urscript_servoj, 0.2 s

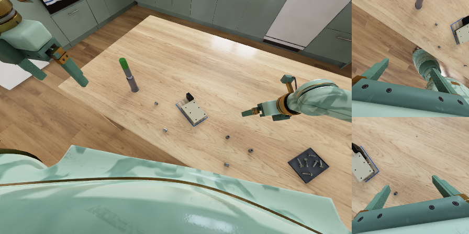R joints 85 67 -101 121 79 -68 61, 444 -274 147, 32 13 -94, 36 -93 -1, 110. L joints 85 83 -52 136 163 -140 111, 299 340 367, 0 0 -100, 0 -100 0, 110. Torso joints 347. Base. Camera 125 12 603, 45 9 -89, 19 -98 0
servoj([1.4822, 1.1671, -1.7710, 2.1204, 1.3830, -1.1822, 1.0591]) # right
rq_move(0) # right
servoj([1.4788, 1.4442, -0.9032, 2.3775, 2.8487, -2.4519, 1.9288]) # left
rq_move(0) # left
set_torso([0.347])
set_base([0.000, 0.000, 0.0000])

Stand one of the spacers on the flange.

servoj([1.5140, 1.1894, -1.7964, 2.1236, 1.5683, -1.3464, 1.2163]) # right
